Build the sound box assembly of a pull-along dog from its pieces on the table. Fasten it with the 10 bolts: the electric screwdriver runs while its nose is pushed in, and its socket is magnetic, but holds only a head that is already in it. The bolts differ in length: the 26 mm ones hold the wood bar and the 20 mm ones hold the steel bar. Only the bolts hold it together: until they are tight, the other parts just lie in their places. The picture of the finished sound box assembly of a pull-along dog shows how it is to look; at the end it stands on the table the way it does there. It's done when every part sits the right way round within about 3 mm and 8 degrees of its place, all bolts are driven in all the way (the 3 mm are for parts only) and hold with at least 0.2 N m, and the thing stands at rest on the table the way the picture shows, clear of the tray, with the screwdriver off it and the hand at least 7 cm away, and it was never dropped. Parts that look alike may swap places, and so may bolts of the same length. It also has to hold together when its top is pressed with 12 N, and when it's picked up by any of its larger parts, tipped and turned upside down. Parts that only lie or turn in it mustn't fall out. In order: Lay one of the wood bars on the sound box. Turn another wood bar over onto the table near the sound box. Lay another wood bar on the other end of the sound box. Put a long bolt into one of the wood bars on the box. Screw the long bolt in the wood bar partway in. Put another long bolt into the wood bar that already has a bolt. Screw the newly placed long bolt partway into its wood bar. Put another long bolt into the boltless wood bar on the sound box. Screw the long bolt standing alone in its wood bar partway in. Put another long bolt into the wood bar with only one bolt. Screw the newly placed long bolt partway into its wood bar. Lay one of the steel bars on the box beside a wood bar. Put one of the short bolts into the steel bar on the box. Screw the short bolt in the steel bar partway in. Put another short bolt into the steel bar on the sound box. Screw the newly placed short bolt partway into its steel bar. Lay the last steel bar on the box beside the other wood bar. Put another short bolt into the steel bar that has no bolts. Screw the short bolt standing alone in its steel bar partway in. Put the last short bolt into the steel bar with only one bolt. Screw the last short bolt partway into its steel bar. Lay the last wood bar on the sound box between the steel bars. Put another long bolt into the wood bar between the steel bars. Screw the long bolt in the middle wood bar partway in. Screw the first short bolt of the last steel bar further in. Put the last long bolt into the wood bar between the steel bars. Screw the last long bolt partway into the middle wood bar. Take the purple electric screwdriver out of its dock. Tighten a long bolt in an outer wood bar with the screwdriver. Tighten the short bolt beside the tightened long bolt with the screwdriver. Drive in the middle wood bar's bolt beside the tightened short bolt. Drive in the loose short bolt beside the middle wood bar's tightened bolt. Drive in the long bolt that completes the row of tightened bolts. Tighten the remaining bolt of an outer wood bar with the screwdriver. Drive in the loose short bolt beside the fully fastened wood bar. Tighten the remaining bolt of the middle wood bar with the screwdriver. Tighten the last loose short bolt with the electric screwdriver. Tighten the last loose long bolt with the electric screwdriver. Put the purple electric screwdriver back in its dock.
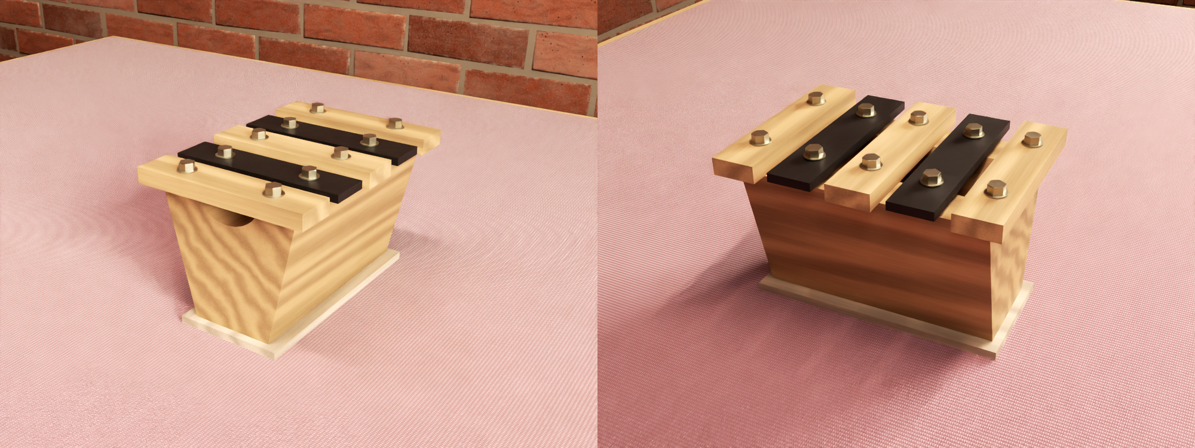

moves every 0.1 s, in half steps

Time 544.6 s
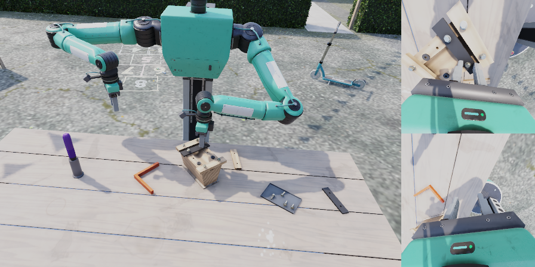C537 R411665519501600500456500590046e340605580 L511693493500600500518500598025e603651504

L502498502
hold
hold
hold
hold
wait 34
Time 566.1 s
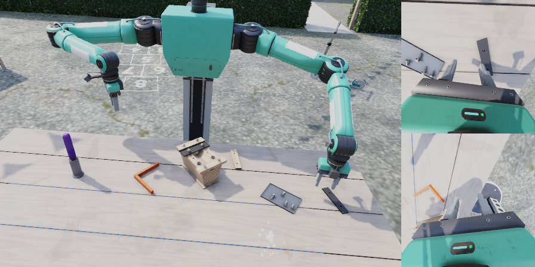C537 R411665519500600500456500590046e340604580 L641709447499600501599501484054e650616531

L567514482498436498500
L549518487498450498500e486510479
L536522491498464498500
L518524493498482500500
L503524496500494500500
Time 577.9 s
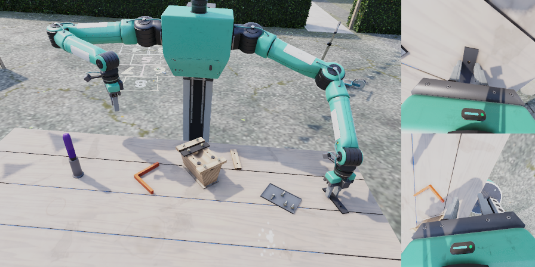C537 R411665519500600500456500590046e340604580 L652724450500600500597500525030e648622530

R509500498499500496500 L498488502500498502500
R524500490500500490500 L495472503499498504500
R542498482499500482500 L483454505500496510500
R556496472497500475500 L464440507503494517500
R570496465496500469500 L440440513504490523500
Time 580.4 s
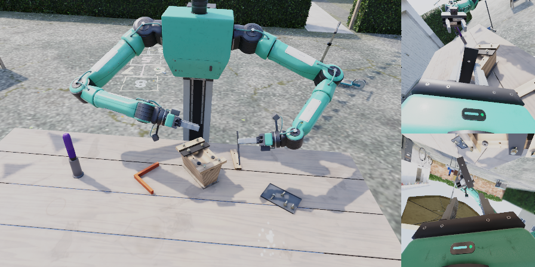C537 R506659476596526492494548588051e375649532 L544670472402516510518562576030e651627537

R506502503 L406454523516498536500e472540476
L406454525516498534500
L408456523516498534500
L419458519514498531500
L432462515513500527500
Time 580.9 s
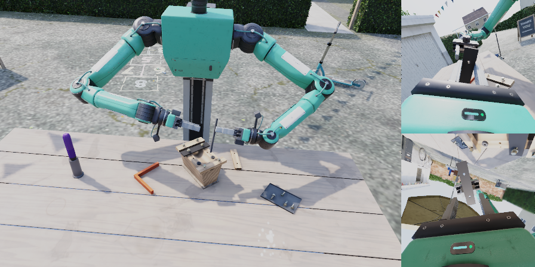C537 R506660476596526492494548588051e376650532 L521659477402484509499553585030e643639532

L446468514510500522500
L463478511507500516500
L480486508504500509500
L491494504
hold
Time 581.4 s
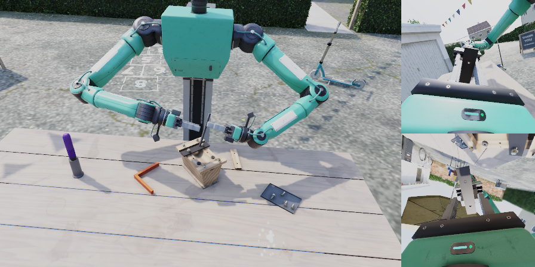C537 R506660476596526492494548588051e376649532 L514655479404474508494548588030e638646530

hold
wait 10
R500498502500500500492
R506498501
R514500501
R518502499
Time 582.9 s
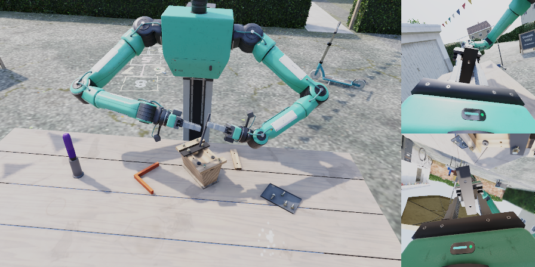C537 R508660476596526492494548588043e377650530 L514655479404474508494548588030e638646530

R518502499500502500500
R518502501
R514502501
R508502500
hold
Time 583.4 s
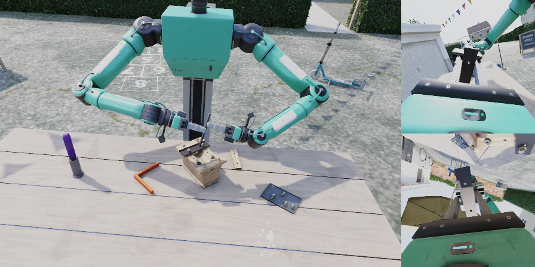C537 R512661475596526492495548588043e380650528 L514655478404474508494548588030e638646530

hold
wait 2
R500498502500500500460
R500498502500500500460
R499498504500500500465
R500496502 L499498504500500502500
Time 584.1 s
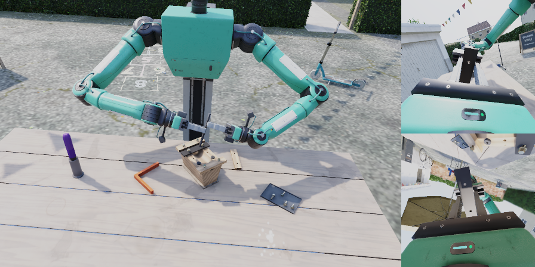C537 R512661475596526492495548588030e380650528 L514655478404474508494548588030e638646530

hold
hold
hold
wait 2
L499498504500500500516
hold
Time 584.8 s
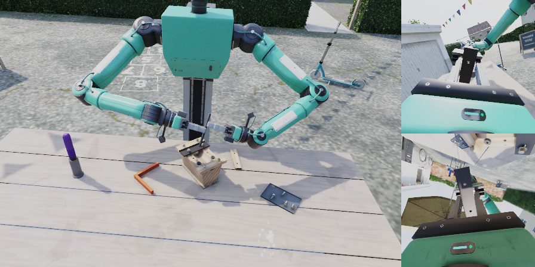C537 R512661475596526492495548588030e380650528 L514655479404474508494548588045e638646530

hold
hold
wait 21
L504500501
R497498504 L512502500
R495496503 L524504501
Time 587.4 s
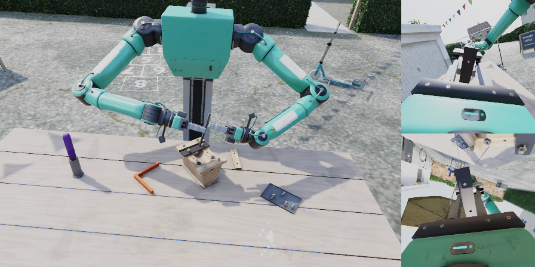C537 R512661475596526492495547588030e380650528 L516656478404474508494548588046e638646531

R491494502 L536506501
R495500503498500508500 L547510499
R500510502499498518500 L553512498
R504520499498498530500 L547510499493500493500
R507530497500496543500 L535506501487500483500
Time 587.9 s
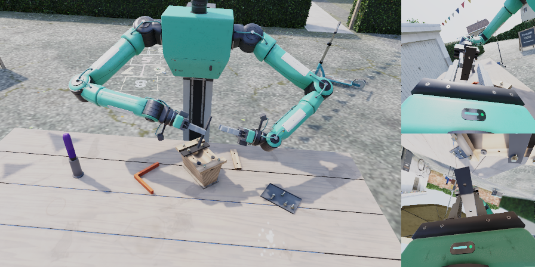C537 R512664475591542493486547587030e379642523 L528659477403478508496551586046e643642536

R509538496500496555500 L532504502479502470500
R507544495498496563500 L538506501471502458500
R503544494499494567500 L553506502463504448500
R501544496499494569500 L563508502458508441500
R501542496499494569500 L569510503459512437500
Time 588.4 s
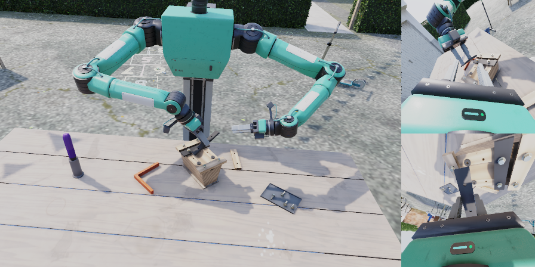C537 R514677473551586496457529586030e394622504 L542661478404526512527570566046e652624539

R501540496501492567500 L575510502460514435500
R499536496503492560500 L575510502459518437500
R498532498502494551500 L573510500461522436500
R500528498503496537500 L571508499466526434500
R500524500501496527500 L575504500470530435500e498468489
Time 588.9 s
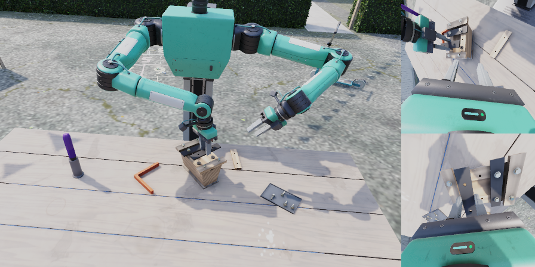C537 R514687471506600500445504583030e420612493 L563664477438578509576557532046e657610543

R500526502501498516500 L577500501474532434500
R500526502 L577498501476534434500
R502526502500500502500 L571500499481534439500
R499522504 L563498500486530446500
R499512504 L551500500489524459500
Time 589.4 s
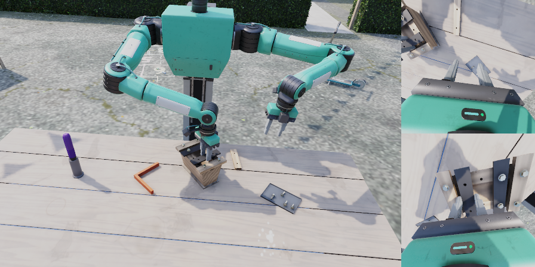C537 R514694471500600500444500583030e427614492 L583664476489599502599511499046e656604540

L535500501493518470500
L518500503497510483500
hold
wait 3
L498498502
hold
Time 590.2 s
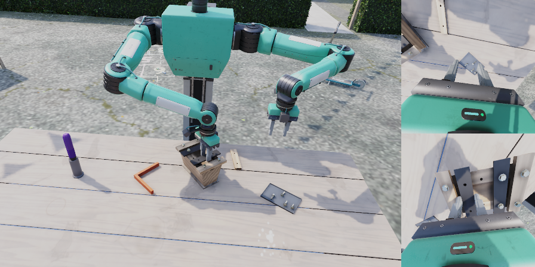C537 R515694471500600500444501583030e427614492 L586665476499600501600501493046e655604539

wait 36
R498498502
R497502504
R497506504502498500500
R497506504
R497504504500500500500
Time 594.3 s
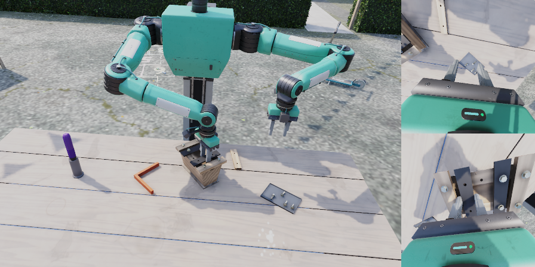C537 R514696471500600501443500582030e427615492 L586665476499600501600501493046e655604539

R497504504
R498504502
R500504502
R498498502
hold
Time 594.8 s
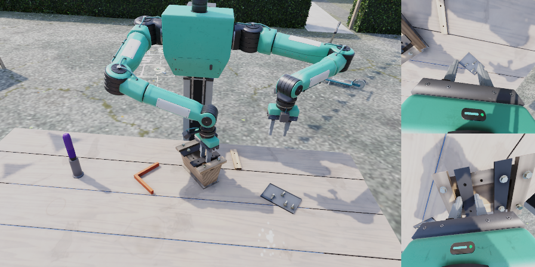C537 R514697471500600500444500583030e427616492 L586665476499600501600501493046e655604539

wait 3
R500498502
hold
R500498502500500500515
R500498502500500500507
hold
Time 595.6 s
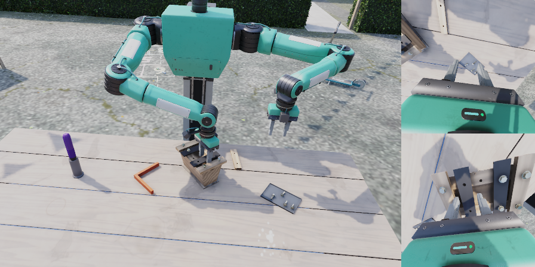C537 R514697472500600500444500583043e427616492 L586665476499600501600501493046e655604539

hold
hold
hold
hold
hold
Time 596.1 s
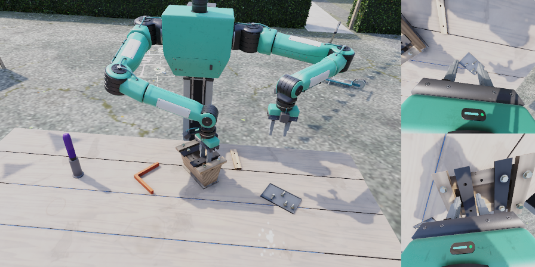C537 R514697471500600500444500583037e427616492 L586665476499600501600501493046e655604539

hold
hold
hold
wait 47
R498496502 L498502500498502502500
R498492502 L498514491493506503500
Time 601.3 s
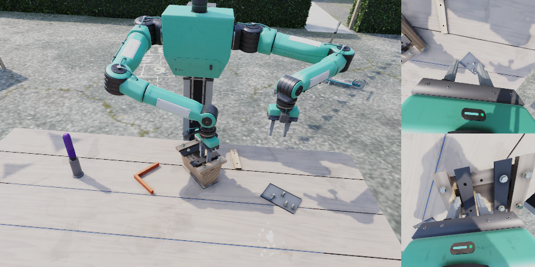C537 R514696471500600500444500583037e427616492 L586665475498600499600502491046e655604539

R498488502 L498528481487510506500
R498482502 L495542471482514511500
R498478502500498498500 L497552463475518515495
R498472502500496498500 L500564455468522516500
R491462504500490500500 L501574453464526518489
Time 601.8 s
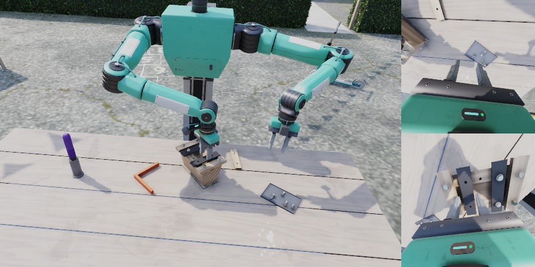C537 R514691471501600500442500581037e426613492 L586680465485597479596509474032e657608543

R474452507500478500500 L497576453462526517500
R453450511500466500500 L495578450462524515491
R428462513500456500500 L493576450461524513500
R415474516500448500500 L495572450459524512500
R410480521500444500500 L499568453459522511500e489530486
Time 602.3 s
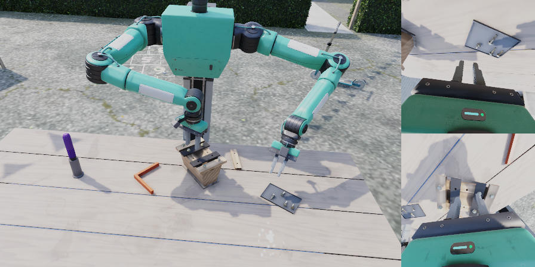C537 R498681474500600500415500553037e411606494 L585701451465582454586508450021e656615544

R410478523500442500500 L502560458464518509500
R408476523500442500500 L501548465470514507500
R409476519500442500500 L500538478479510504500
R407478519502440502500e425474541 L500532490487506504500
R409480517502440502500 L501526496e490514488
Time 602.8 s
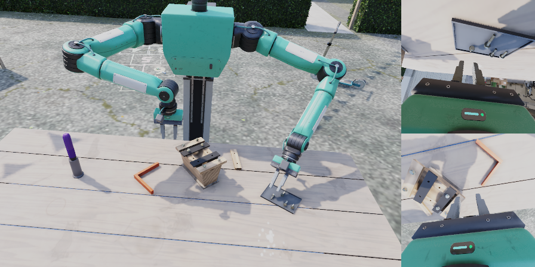C537 R473675479500600500400500501037e388600504 L586713444456569442580501440021e653621540

R409480519500438500500e427480551 L502524500498500500500
R408484521500438500500 L502520502498500500500e495516493
R409476517500438500500 L502504502
R411476516502440500500
R411478516502440500500
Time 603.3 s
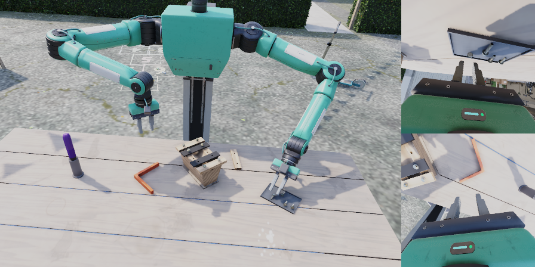C537 R449670483500600500416500446037e368594520 L586717444456568442580500440021e652623539

R418478515500442500500
R428480515500450500500 L498498502
R442482515500460502500
R459488512500470502500
R474492509500480500500
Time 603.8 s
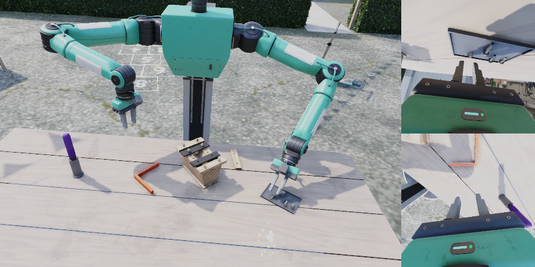C537 R433666487500600500443500418037e356593535 L586717444456568442580500440021e652623539

hold
hold
R500500502
hold
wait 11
L500502502
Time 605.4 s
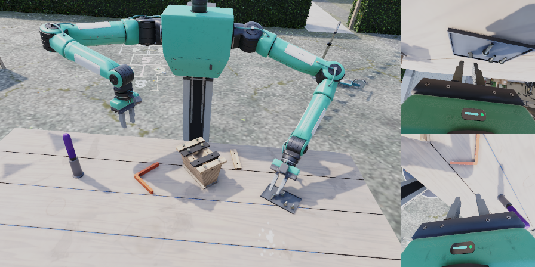C537 R432665487500600500444500417037e355593537 L586717444456568442580500440021e652623539

L500506502500498500500
L500508502
L500510502
L500508502
L500508502
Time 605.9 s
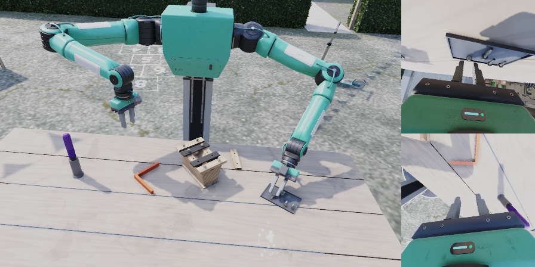C537 R433665487500600500444500417037e355593537 L587719444456568442581501441021e651625539

L498508502
L496508501
L498508502
L498508502
L500506502
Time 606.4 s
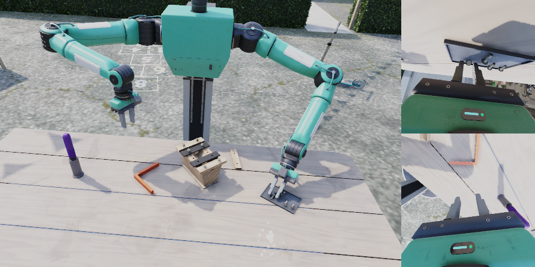C537 R432665487500600500444500417037e355593537 L586722444456568442581501441021e651627538

L499504504
L497504504
L497504504
L500498502
hold
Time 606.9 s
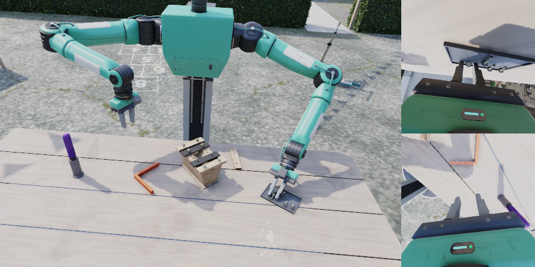C537 R432665487500600500444500417037e355593537 L586723444457568441581500441021e650627538

hold
L497498504
hold
hold
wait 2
L500498502500500500478
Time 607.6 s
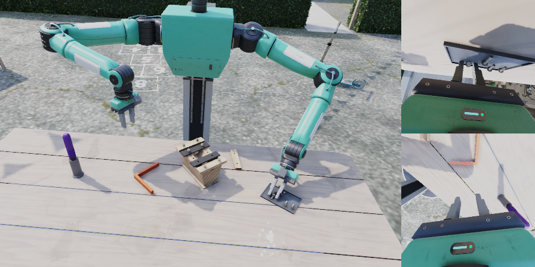C537 R432665487500600500444500417037e355593537 L586723444457568441581500441021e650627538

hold
L497498504
L497498504
hold
hold
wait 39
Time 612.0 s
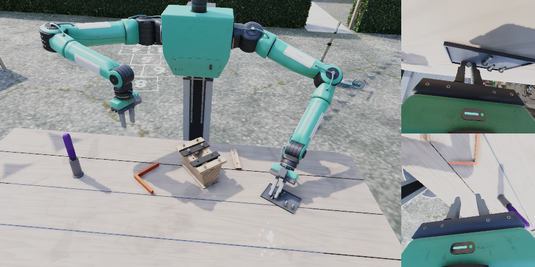C537 R432665487500600500444500417037e355593537 L586723444456568442581501441013e650627538

L497490504500498500500
L497474504504496503500
L493456505509494506500
L478440506514490511500
L459436512524482515500
